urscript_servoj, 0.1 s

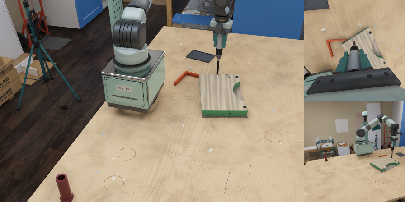R joints -93 59 -73 109 63 67 90, 326 289 982, 0 0 -100, 99 -10 0, 32. Camera 557 -1236 1749, -30 76 -58, 94 34 -5
servoj([-1.6173, 1.0264, -1.2805, 1.9080, 1.1056, 1.1608, 1.5636])
rq_move(168)

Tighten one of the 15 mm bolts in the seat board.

servoj([-1.6182, 1.0259, -1.2827, 1.9068, 1.1032, 1.1630, 1.5656])
rq_move(255)
